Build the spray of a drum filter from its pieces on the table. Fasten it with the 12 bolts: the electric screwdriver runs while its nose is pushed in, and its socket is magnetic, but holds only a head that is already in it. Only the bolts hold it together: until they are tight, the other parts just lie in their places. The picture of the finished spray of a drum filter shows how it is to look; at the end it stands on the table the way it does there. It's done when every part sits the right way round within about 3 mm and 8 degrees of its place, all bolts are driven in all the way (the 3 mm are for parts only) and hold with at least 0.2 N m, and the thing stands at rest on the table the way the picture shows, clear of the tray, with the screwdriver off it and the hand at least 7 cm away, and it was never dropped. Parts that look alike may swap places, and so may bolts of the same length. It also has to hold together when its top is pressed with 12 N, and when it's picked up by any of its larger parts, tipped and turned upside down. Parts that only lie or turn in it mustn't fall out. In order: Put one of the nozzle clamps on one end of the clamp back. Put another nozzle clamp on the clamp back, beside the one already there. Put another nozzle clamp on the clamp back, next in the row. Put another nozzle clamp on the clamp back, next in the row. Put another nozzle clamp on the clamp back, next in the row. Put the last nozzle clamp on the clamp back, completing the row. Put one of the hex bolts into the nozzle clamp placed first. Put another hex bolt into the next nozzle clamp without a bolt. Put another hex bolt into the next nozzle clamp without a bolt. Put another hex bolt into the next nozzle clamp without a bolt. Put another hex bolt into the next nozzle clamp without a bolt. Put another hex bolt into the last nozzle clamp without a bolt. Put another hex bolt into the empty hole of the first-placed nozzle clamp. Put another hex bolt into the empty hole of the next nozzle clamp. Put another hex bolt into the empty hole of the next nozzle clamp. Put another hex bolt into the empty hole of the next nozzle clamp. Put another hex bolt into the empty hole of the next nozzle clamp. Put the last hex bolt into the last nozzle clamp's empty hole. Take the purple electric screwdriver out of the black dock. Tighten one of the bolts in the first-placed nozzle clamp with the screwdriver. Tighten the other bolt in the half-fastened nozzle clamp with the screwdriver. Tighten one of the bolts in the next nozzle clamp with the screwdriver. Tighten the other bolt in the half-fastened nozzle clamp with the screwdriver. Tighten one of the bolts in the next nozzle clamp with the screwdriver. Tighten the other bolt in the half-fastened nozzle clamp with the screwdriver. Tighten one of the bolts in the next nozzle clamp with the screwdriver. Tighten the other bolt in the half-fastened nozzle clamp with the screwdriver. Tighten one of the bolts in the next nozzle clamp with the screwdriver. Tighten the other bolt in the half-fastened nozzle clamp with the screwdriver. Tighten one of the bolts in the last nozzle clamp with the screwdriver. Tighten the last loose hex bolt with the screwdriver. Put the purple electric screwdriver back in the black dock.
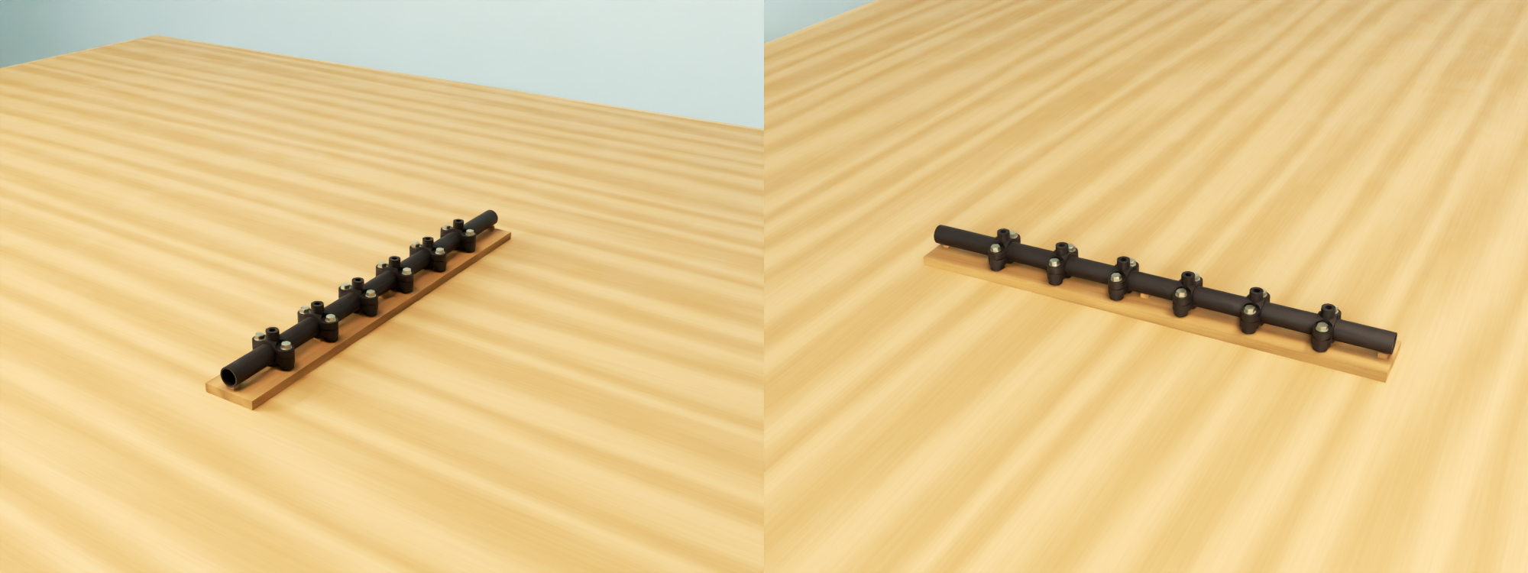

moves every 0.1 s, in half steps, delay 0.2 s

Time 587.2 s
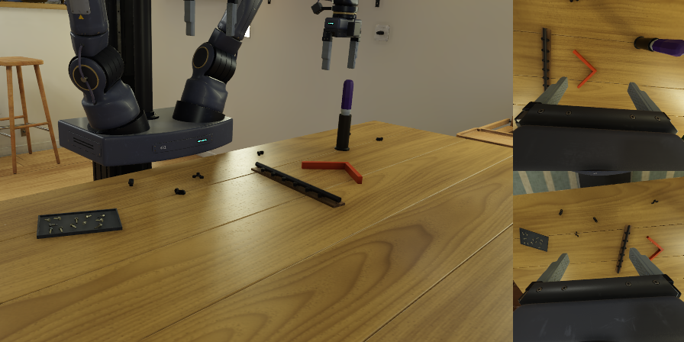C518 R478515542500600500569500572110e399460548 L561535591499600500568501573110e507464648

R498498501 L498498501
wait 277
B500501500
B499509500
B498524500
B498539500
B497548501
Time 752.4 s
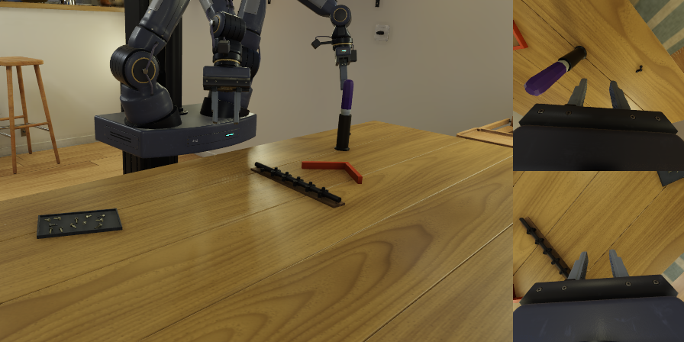C518 R485562534501593462400501500039e456467616 L579559660512596476519521596040e507462694

R446454473520530497500 L504518518490532487500
R446452473520530497500e485488461 L505520516490534487500
R445454472519532495500 L506520518491534485500
R445456472521532494500 L506520518491534485500
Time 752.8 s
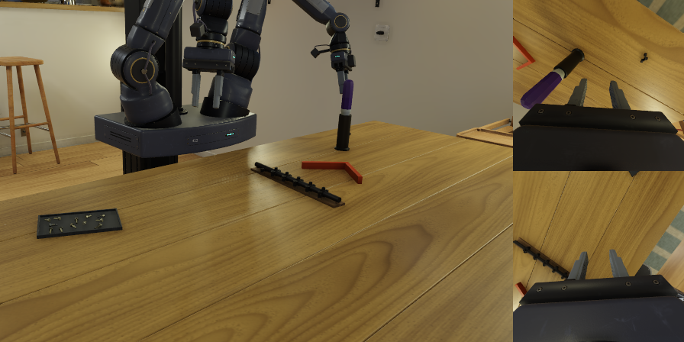C518 R474552529496597477403501524039e452463608 L580563664515593466544525586040e510461689

R445458475519530492500e484490454 L505520516489532486500
R445458472517530492500 L505522516489534486500
R446456473514524492500 L506520518489534486500
R449460474511516494500 L505520519489534486500
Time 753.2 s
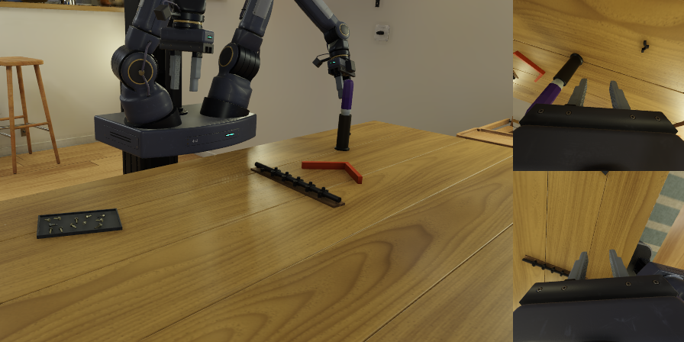C518 R462542523497600493412501547039e447461599 L582568667515588455566525570040e520462679

R464472483504508499500e490496480 L505520519492532486500
R480484490 L506522518492532486500
R492492496500500500500 L508520519490534487500
R496498501 L506518518490534487500
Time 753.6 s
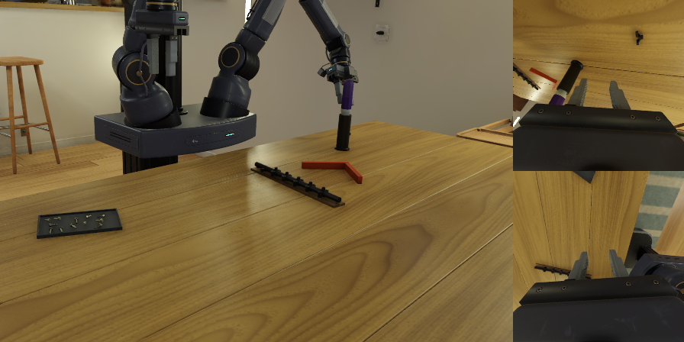C518 R453535518500600499417501556039e444459594 L584572671511583445584521550040e532468676

L505520516491534489500
L504522518491534489500
L505520519491534489500
L505518519491534489500e542540505
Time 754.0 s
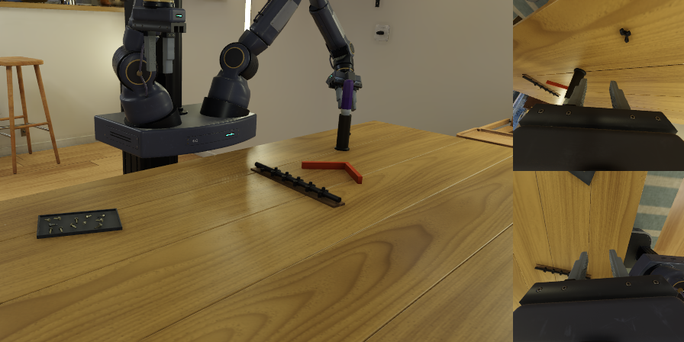C518 R453534518500600499417501556039e443459594 L585577675503578437596516524040e543476678

L505518516494534489500
L505520516495534491500
L506520518494536492500
L506520518495534494500
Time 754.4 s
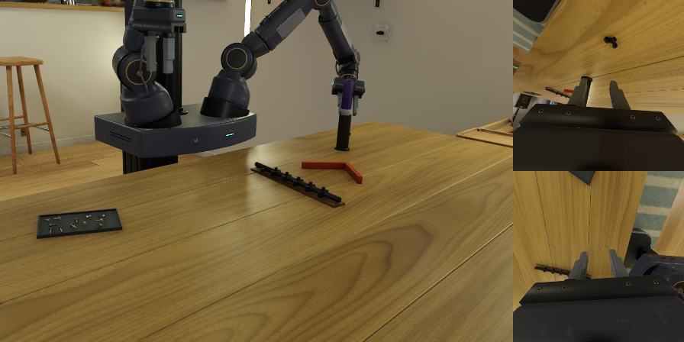C518 R453534518500600499417501556039e443459594 L587581679492574434600508498040e552485680

L505518519497534492500
L503522520498536491500
R497500500 L507530525499534496500
L510532525500528497500
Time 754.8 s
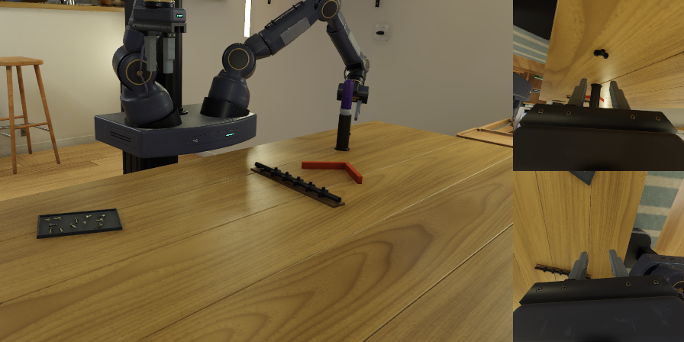C518 R453534518500600499417501556039e443459594 L588586683478573435596502471040e558494682

L508524519500514497500
L503514513500506497500
hold
hold
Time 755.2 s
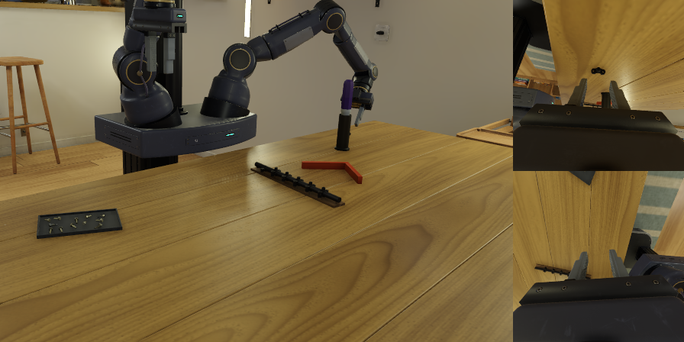C518 R453534518500600499417501556039e443459594 L590592688469573439589500455040e562501684

L500498500
hold
hold
hold
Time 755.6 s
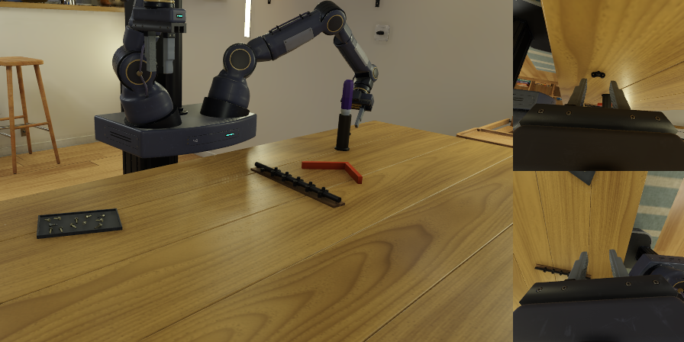C518 R453534518500600499417501556039e443459594 L590593689469574440589500455040e562502684

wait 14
L496500498500500500503
L494504495
L491512489500498500500e504504489
L489518486
L489518486500498500495
L490514487
